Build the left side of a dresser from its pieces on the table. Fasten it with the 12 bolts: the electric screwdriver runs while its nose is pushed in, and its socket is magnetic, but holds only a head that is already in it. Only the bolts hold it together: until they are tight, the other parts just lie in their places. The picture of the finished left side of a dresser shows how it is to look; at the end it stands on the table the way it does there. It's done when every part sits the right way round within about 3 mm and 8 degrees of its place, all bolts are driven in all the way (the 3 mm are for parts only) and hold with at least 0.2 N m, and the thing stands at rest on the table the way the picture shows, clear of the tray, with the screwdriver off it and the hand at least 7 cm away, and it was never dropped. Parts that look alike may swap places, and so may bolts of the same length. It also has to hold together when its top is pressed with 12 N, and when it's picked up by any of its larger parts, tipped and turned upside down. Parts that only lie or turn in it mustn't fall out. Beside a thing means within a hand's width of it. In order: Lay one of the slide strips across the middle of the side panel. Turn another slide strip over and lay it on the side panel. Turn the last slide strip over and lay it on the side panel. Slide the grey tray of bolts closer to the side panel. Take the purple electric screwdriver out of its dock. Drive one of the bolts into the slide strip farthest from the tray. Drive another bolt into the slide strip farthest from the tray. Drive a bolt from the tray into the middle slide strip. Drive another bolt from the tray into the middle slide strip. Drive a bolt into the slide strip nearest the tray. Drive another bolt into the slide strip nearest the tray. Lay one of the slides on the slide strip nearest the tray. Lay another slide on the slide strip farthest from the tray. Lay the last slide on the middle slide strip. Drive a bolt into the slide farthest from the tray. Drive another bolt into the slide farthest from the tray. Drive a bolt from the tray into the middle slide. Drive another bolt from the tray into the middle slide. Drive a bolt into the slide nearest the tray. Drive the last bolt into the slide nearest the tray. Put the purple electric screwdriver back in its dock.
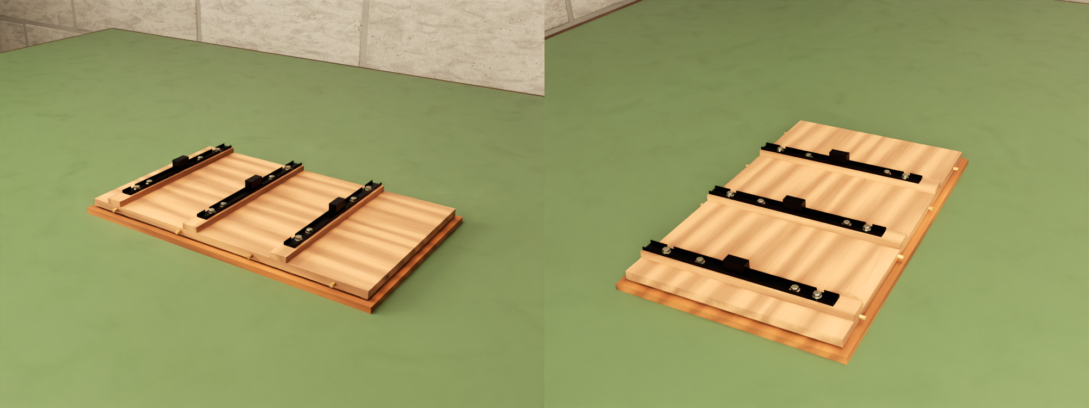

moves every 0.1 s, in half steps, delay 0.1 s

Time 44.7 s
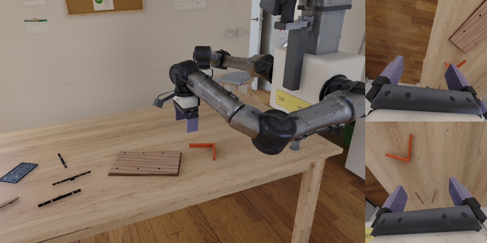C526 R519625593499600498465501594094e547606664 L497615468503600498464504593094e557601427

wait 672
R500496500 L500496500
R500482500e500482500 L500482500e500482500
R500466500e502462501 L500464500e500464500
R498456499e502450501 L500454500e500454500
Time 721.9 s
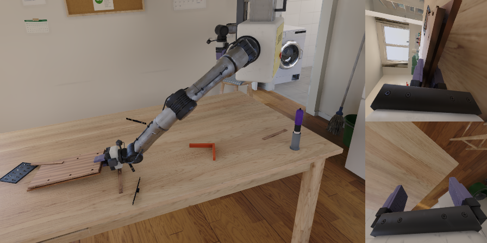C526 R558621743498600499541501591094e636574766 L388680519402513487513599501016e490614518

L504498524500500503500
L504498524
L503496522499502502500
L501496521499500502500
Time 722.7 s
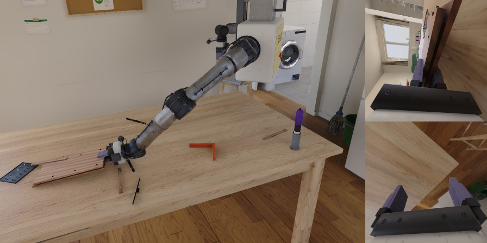C526 R559621743498600499541501591094e636574766 L389680528402513484513599501016e489614519

L498496522
L497498520499500504500
L498498516
L498496509
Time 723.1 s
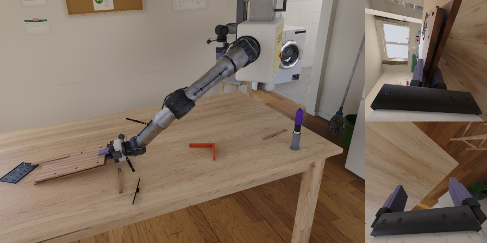C526 R559621743498600499541501591094e636574766 L389680533402513482513599501016e489615521

hold
hold
hold
hold
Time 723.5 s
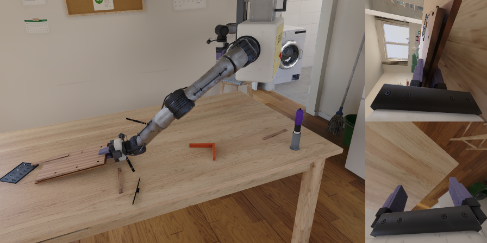C526 R559621743498600499541501591094e636574766 L389680533402513483513599501016e489614521

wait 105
L504498501
L513498503
L528498504
L541498506
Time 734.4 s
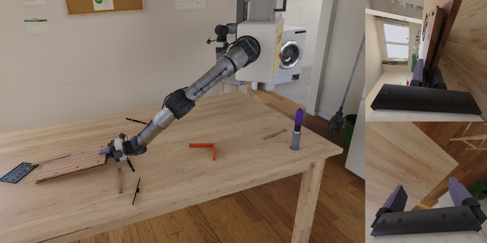C526 R558621743498600499541501591094e636574766 L390680533403513482513599501016e489614519

L538500507
L521500506
L505498504
L496498502
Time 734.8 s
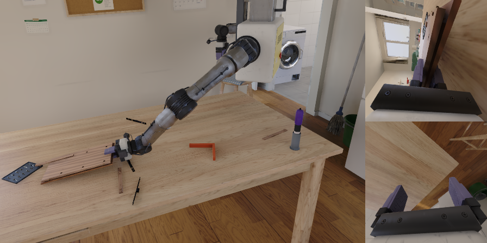C526 R558621743498600499541501591094e636574766 L395680534403513481513599501016e491613517

L496498499
L496496499
hold
L497496500499500502500
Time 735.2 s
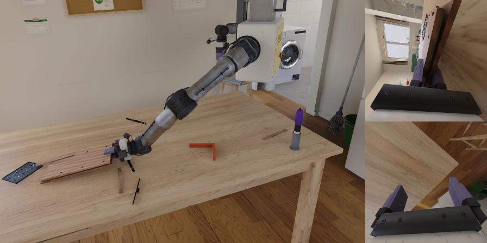C526 R559621743498600499541501591094e636574766 L395680534402513483513599501016e491613517

hold
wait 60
L500496500
L504496501
L516496502
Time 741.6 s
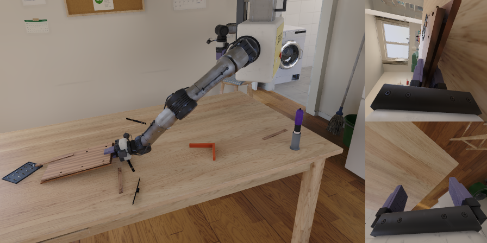C526 R558621743498600499541501591094e636574766 L395680534402514483514599501016e491613517

L535498504
L551500509
L559502513e516486477
L547502511
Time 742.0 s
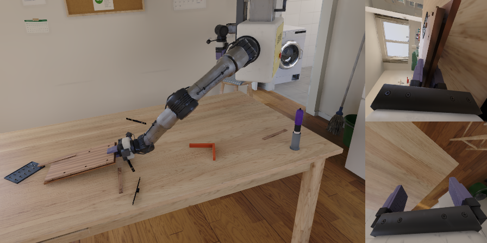C526 R558621743498600499541501591094e636574766 L401679535403514480514599501016e493611513

L521500509
L505502506
L499500502
hold
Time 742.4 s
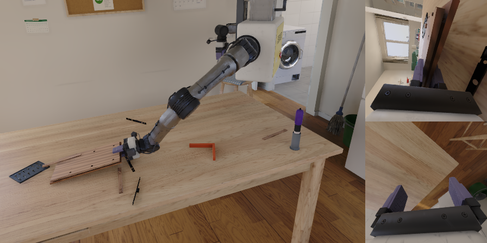C526 R558621743498600499541501591094e636574766 L405680535403513481513599501016e493611512

L503498502
L510498503
L519498505
L537498508
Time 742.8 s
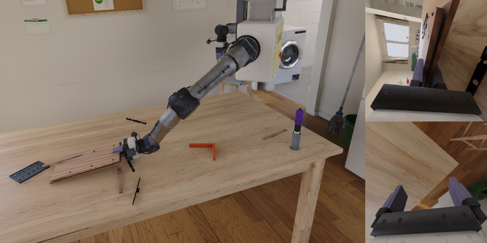C526 R558621743498600499541501591094e636574766 L405679535403514481514599501016e494610512

L555498515
L557500514
L547502511
hold
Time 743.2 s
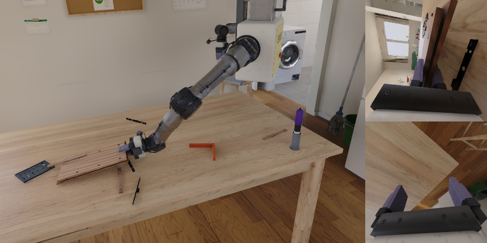C526 R558621743498600499541501591094e636574766 L414679537403514480514599501015e496609508

L508500503
L494500498
L490498497
hold
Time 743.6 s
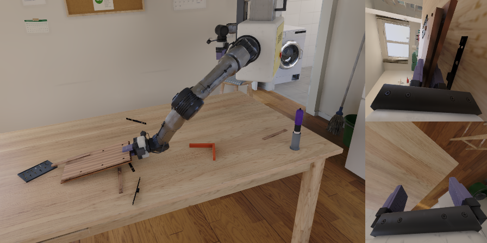C526 R558621743498600499541501591094e636574766 L415680537402513483513599501016e497609508

hold
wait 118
L497498500
L496498499
L493498499
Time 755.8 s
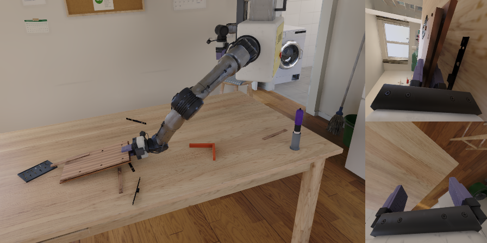C526 R559621743498600499541501591094e636574766 L415680537402513483513599501016e497609508

L491498498
hold
hold
L500496497
hold
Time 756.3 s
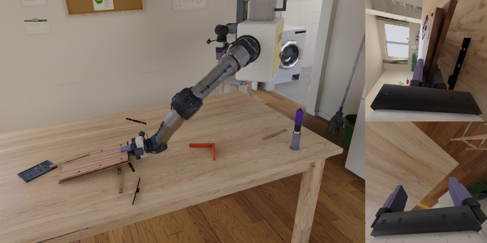C526 R558621743498600499541501591094e636574766 L414680537402513483513599501016e496610509

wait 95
L498498499
hold
hold
hold
hold
hold
hold
hold
hold
hold
L509498502
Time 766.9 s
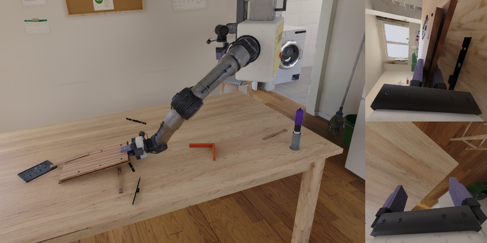C526 R559621743498600499541501591094e636574766 L414680537402513483513599501016e496609508

L522496504
L532496507
L542500515
hold
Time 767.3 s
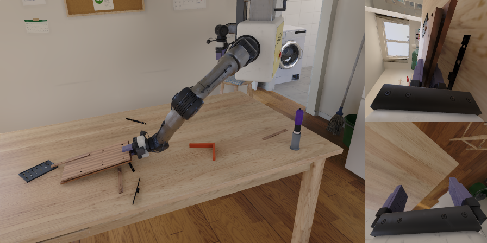C526 R558621742498600499541502591094e636574766 L417679537403514481514599501016e498609507

L509502505
L497500500
L496500499
L499498502
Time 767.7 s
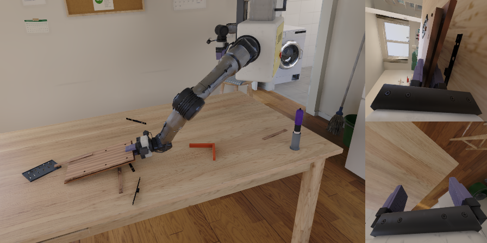C526 R558621743498600499541501591094e636574766 L419680538402513482513599501016e498609507

L505498504
L521498506
L538498509
L547500514
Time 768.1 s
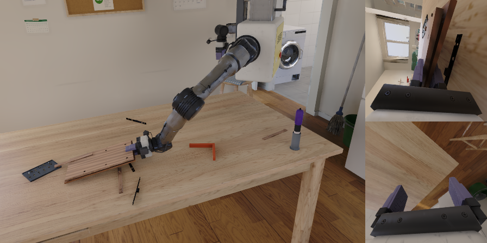C526 R558621743498600499541501591094e636574766 L421679538403513481513599501016e498609506

L546502513
L525500507
L503500502
L494498501
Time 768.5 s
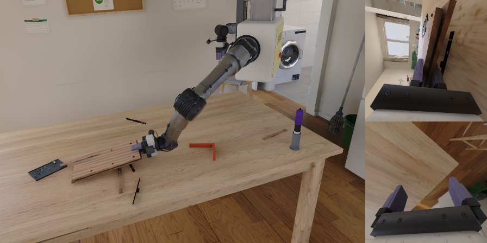C526 R558621743498600499541501591094e636574766 L426679539403513481513599501016e500609505

L494498501
hold
hold
hold
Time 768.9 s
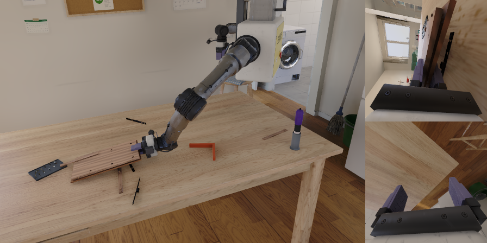C526 R558621743498600499541501591094e636574766 L426680539402513483513599501016e500609505

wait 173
L503498500
L508496499
L526496502e501492496
L544496509
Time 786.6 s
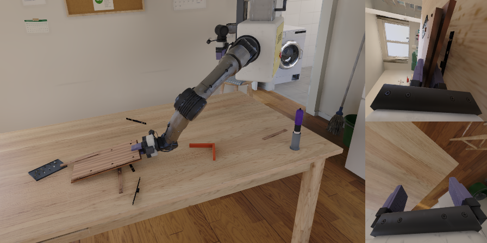C526 R558621743498600499541501591094e636574766 L427679539403514481514599501016e500608505

L549498512
L541502509
L519500505
L500498503
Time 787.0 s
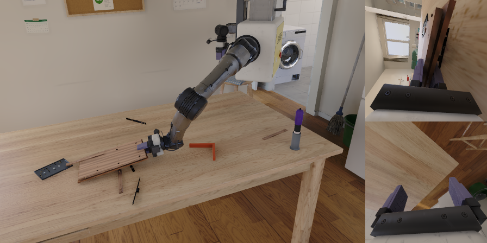C526 R558621743498600499541501591094e636574766 L433679540403513481513599501016e501608504

L493498502
L493498502
L499498502
L506498502
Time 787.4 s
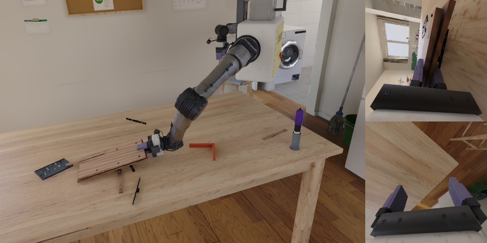C526 R558621743498600499541501591094e636574766 L433679541402513483513599501016e500608504

L525498504
L544500509
L550502511
L541502512
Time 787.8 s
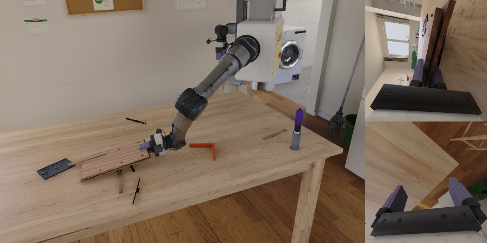C526 R558621743498600499541501591094e636574766 L438679541403513481513599501016e502609503

L519500508
L502500504
L496500502
L494500501
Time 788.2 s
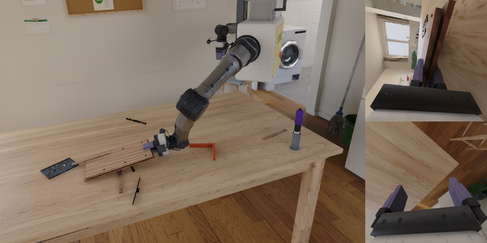C526 R559621743498600499541501591094e636574766 L440680542403513482513599501016e502609503

hold
hold
hold
hold
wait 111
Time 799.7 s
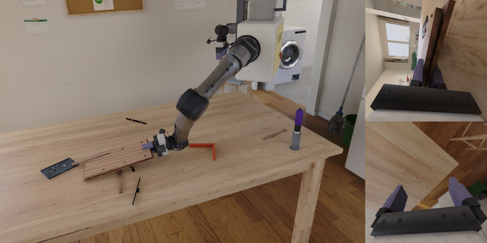C526 R558621743498600499541501591094e636574766 L439680542402513483513599501016e502609503

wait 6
L502498501
L507498501
L519498502
L536498505
L544500509
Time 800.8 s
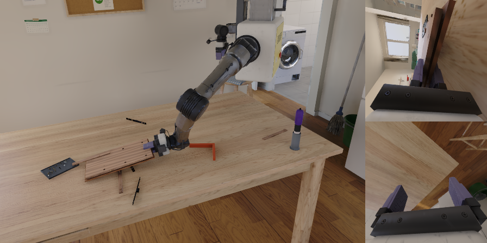C526 R558621742498600499541502591094e636574766 L442679542403513481513599501016e502609503

L538502509
L519500508
L502498504
L496498502
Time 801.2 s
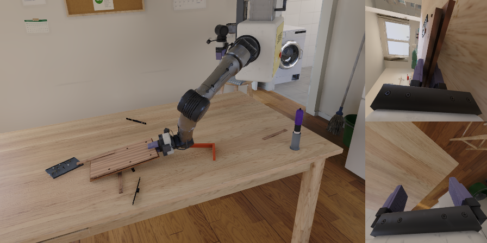C526 R558621743498600499541501591094e636574766 L445680543403513481513599501016e503609502

L494498501
L499498502
L506498502
L521498506
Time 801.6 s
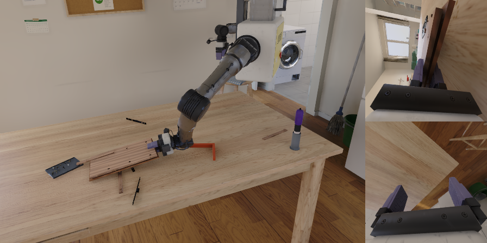C526 R558621743498600499541501591094e636574766 L445680543402513482513599502016e503609502

L539498508
L548500510
L538502509
L519500508
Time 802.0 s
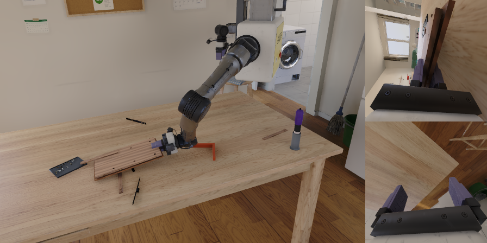C526 R558621743498600499541501591094e636574766 L451679544403513481513599501016e504610502

L502498504
L496498502
hold
L497498500
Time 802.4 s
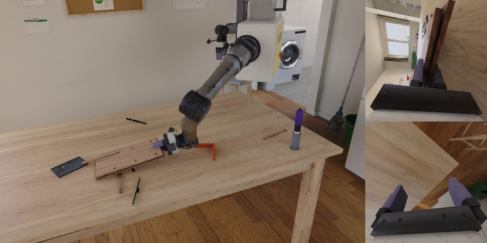C526 R558621743498600499541501591094e636574766 L451679544402513482513599501016e504610502

L497498500
hold
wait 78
L498496499
L497490500
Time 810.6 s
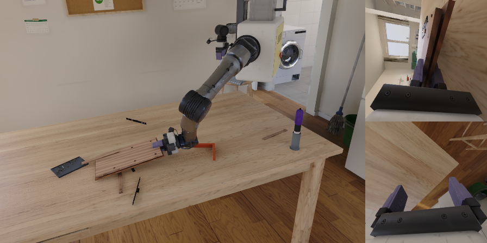C526 R558621743498600499541501591094e636574766 L451679544402513483513599502016e504610501

L497484500
L497476500
L497468498
L500458497
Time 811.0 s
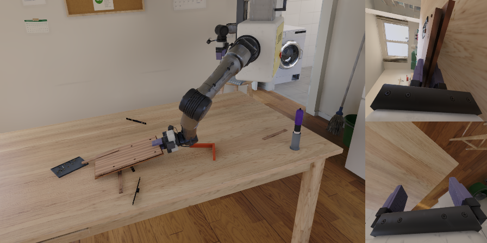C526 R558621743498600499541501591094e636574766 L450675544403515483515599502016e505606500

L501450498
L502440501498500506500
L500432500
L498430499
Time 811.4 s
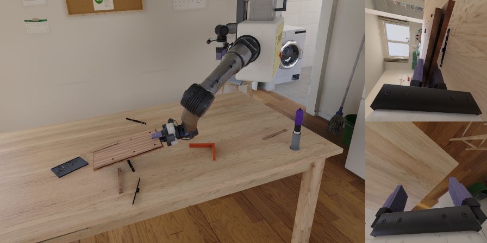C526 R559621743498600499541501591094e636574766 L451663544403514483514599501016e507599495

L497434498
L497450500
L497466500
L497482500
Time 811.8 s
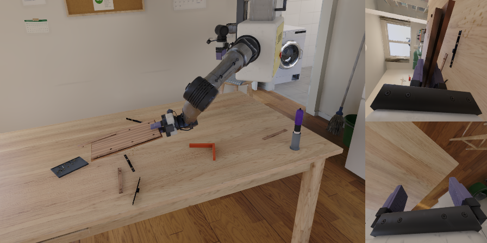C526 R558621743498600499541501591094e636574766 L451653544402514483514599501016e510593492

hold
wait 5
L500496500
hold
hold
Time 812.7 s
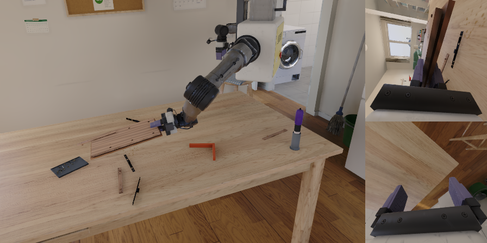C526 R558621743498600499541501591094e636574766 L451652544402514483514599501016e510593492

hold
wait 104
B496503502
B489510505
B481520510
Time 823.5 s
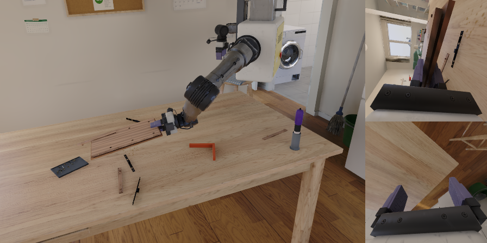C526 R559621741498600500541501591094e636574764 L452652542403514482514599502016e512593489

B472529514
B465536517
B460542519
B458546522
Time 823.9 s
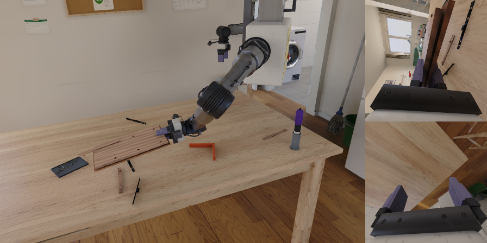C526 R560621720498600499536501593094e636574747 L463652516404514478514599502016e525593466

B457548523
B458548522
B460548521
B465544520
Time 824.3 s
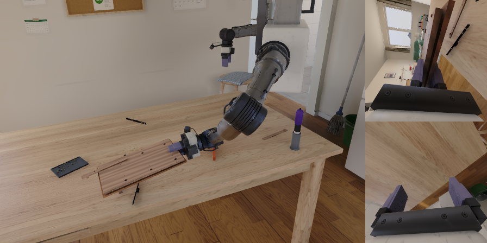C526 R562621691498600499530501595094e636573723 L479652481405514471514599503016e544593436

B470538517
B477530513
B485521509
B492511505
